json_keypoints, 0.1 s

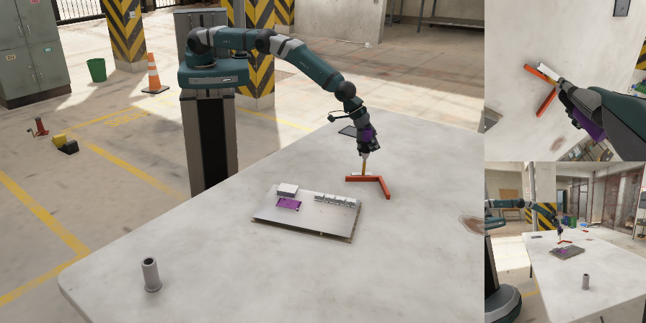R 589 614 142, 85 16 -51, -49 60 -63, 0, tips 72 92 78, 22 51 85, 5 42 72. Base. Camera 1847 144 815, -88 1 -48, 3 100 -4
{"arm": {"points": [487.0, 595.4, 203.4, 593.5, 608.0, 148.7, 583.7, 620.0, 136.1], "thumb": [71.6, 92.2, 77.9], "index": [22.0, 50.8, 85.0], "middle": [4.7, 41.9, 72.3]}, "base": [0.0, 0.0, 0.000]}

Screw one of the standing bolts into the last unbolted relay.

{"arm": {"points": [488.1, 596.3, 204.2, 594.5, 608.9, 149.3, 584.7, 620.9, 136.7], "thumb": [64.0, 95.6, 79.5], "index": [22.0, 49.2, 79.4], "middle": [5.0, 43.2, 65.5]}}
